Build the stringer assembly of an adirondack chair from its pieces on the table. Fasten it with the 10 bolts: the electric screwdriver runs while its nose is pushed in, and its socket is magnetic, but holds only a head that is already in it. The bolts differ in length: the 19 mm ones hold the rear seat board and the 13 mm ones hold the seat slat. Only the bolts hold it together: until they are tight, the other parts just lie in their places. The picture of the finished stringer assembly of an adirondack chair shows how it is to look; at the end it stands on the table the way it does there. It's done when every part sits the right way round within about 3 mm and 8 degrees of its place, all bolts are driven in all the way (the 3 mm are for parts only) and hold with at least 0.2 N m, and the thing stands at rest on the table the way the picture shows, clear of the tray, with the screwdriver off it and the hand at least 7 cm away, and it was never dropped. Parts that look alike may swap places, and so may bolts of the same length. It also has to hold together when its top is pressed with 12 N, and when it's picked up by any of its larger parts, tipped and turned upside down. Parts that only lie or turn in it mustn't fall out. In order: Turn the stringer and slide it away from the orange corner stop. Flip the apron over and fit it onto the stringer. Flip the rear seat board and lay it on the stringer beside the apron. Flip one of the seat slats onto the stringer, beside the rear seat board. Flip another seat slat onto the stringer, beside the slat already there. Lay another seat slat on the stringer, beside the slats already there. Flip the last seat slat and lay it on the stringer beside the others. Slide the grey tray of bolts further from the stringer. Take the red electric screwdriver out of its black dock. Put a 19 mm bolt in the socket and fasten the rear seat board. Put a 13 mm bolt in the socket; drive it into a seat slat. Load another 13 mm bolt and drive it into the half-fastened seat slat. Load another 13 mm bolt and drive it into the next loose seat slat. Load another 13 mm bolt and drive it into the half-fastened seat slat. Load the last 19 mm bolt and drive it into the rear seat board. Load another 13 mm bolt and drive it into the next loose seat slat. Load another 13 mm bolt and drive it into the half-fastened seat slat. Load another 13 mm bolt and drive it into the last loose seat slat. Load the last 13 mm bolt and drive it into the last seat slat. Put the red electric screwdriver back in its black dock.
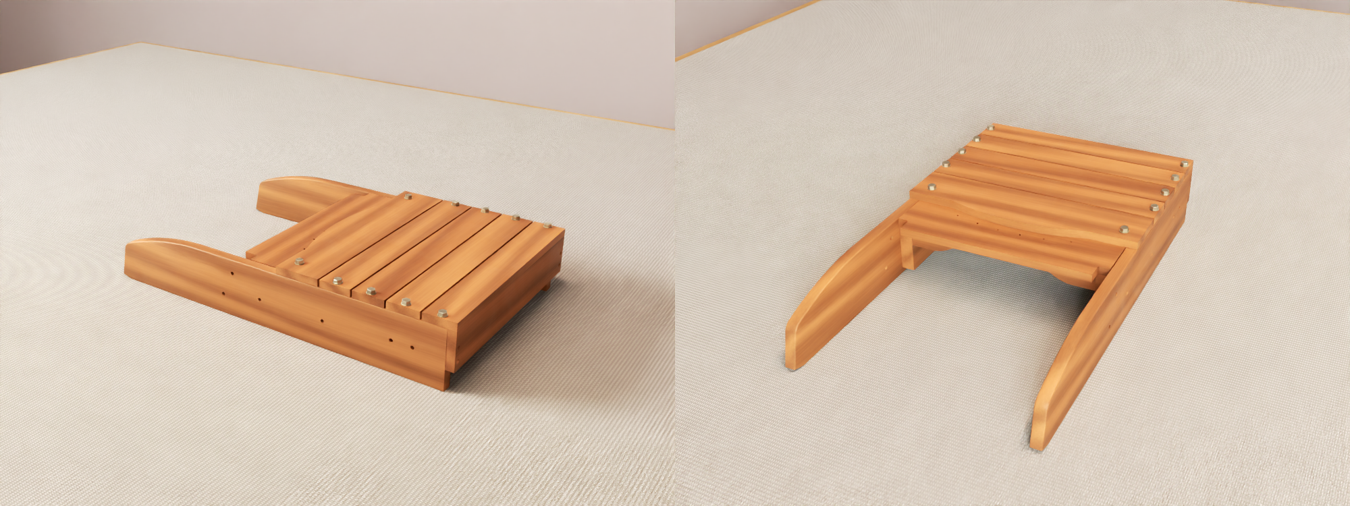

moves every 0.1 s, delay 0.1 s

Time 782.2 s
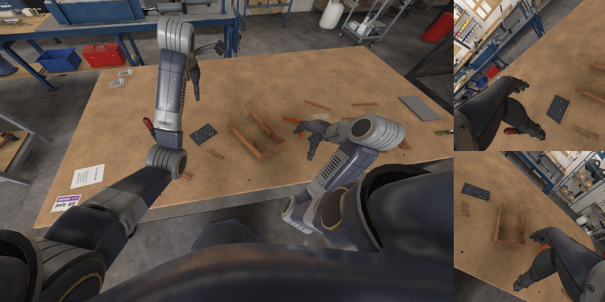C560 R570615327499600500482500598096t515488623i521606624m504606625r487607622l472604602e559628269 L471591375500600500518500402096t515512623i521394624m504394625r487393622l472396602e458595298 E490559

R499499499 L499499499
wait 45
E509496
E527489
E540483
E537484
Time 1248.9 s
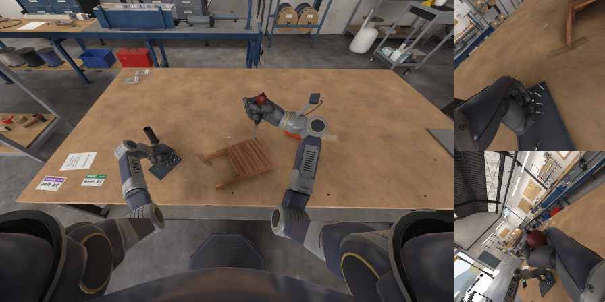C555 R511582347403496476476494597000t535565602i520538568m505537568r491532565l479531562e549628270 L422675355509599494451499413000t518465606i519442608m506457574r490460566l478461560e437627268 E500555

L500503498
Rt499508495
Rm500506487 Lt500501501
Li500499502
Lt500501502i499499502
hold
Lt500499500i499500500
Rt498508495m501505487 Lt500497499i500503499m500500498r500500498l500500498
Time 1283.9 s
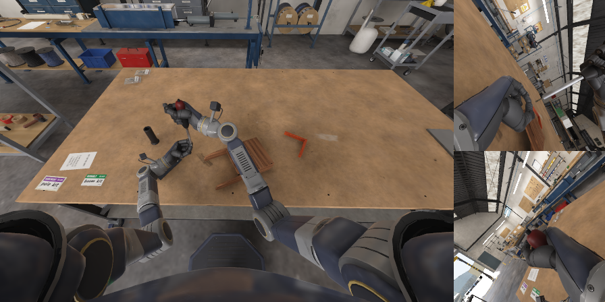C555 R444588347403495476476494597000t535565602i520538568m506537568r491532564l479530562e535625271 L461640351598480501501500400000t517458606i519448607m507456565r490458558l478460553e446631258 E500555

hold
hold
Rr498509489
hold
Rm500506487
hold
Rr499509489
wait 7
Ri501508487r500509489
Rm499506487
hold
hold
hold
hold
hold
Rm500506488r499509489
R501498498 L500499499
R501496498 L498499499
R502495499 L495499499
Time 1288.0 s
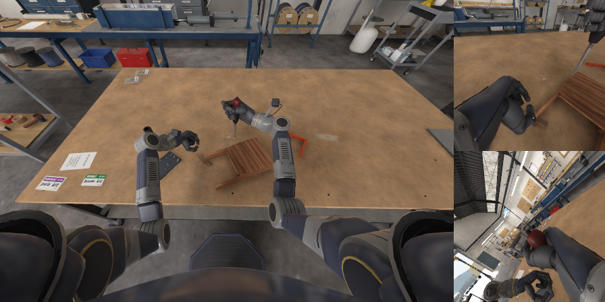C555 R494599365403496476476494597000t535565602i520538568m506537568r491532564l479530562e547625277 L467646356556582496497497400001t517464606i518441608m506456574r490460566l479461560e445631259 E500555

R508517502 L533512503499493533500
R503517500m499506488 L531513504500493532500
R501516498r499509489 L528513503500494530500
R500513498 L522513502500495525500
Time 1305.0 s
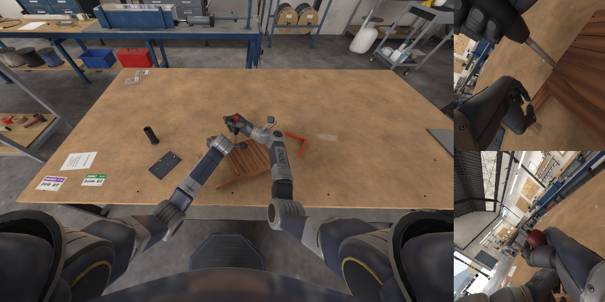C555 R494618366403497476476494597000t535565602i520538568m505537568r491532564l479530562e546626275 L486662360483599498514500401001t517465606i518441608m506456574r490460566l479461560e453627271 E500555

R501504499i501508487
hold
R501504499
hold
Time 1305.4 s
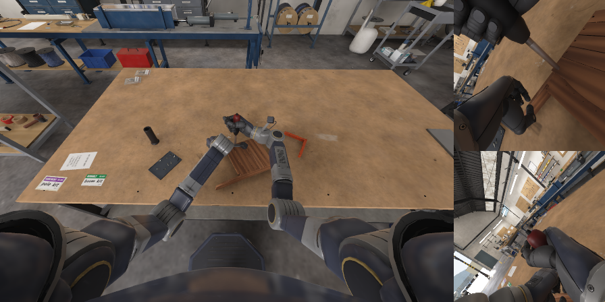C555 R494619366403497476476494597000t535565602i520538568m505537568r491532564l479530562e546626275 L486662360483599498514500401001t517465606i518441608m506456574r490460566l479461560e453627271 E500555

hold
R501504499
hold
R501505500
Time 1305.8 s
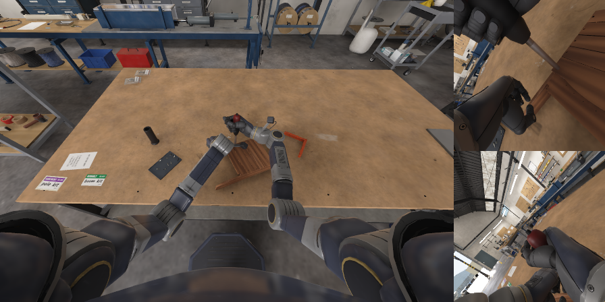C555 R494619366403497476476494597000t535565602i520538568m505537568r491532564l479530562e546626275 L486662360483599498514500401001t517465606i518441608m506456574r490460566l479461560e453627271 E500555

hold
R501504499
Ri502508487
Rr500509489
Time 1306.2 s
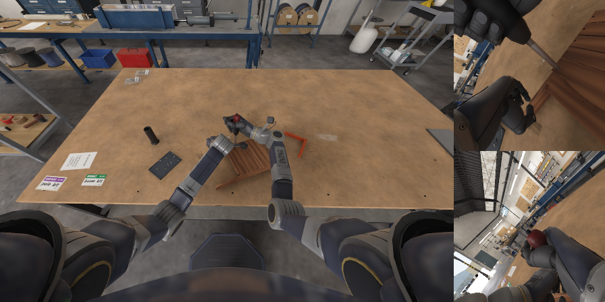C555 R494619366403497476476494597000t535565602i520538568m505537568r491532564l479530562e546626276 L486662360483599498514500401001t517465606i518441608m506456574r490460566l479461560e453627271 E500555

hold
R501504499
hold
Ri501508487m501506488r499509489
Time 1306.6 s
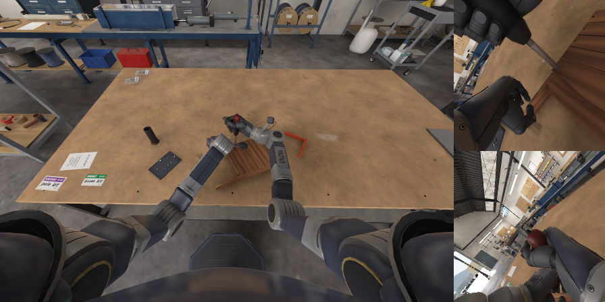C555 R494619366403497476476494597000t535565602i520538568m505537568r491532564l479530562e546626275 L486662360483599498514500401001t517465606i518441608m506456574r490460566l479461560e453627271 E500555

R501504499
Rt498506497
Rm500506488
R500504499
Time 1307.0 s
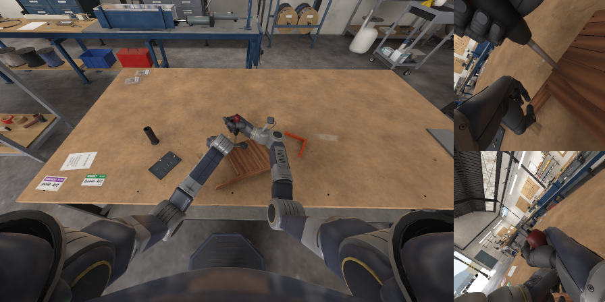C555 R494619366403497476476494597000t535565602i520538568m506537568r491532564l479530562e546626275 L486662360483599498514500401001t517465606i518441608m506456574r490460566l479461560e453627271 E500555

hold
Rr498509489
hold
Rt498507495e493498503
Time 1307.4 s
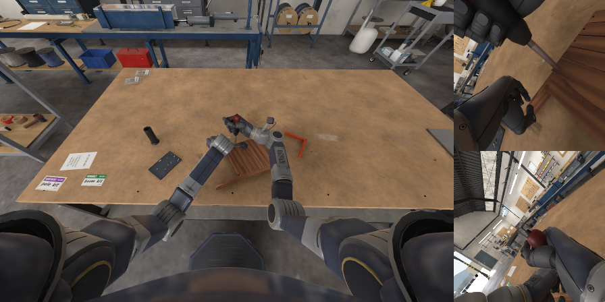C555 R494620366403497476476494597000t535565603i520538568m506537568r491532564l479530562e546626275 L486662360483599498514500401001t517465606i518441608m506456574r490460566l479461560e453627271 E500555

R501504500m499506488
hold
hold
R501504499i501508487
